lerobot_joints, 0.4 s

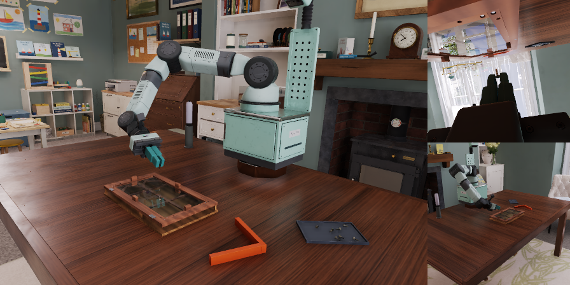R joints 64 78 41 96 16 54 45, 423 -100 99, 12 91 -39, -99 13 1, 6. Camera 949 649 395, -70 -67 -25, -70 71 3
{"j1.pos": 64.0, "j2.pos": 78.2, "j3.pos": 40.7, "j4.pos": 95.7, "j5.pos": 16.5, "j6.pos": 54.4, "j7.pos": 45.3, "grip.pos": 6}

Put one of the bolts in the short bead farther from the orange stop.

{"j1.pos": 65.8, "j2.pos": 83.8, "j3.pos": 38.4, "j4.pos": 82.9, "j5.pos": 15.8, "j6.pos": 64.8, "j7.pos": 44.4, "grip.pos": 0}
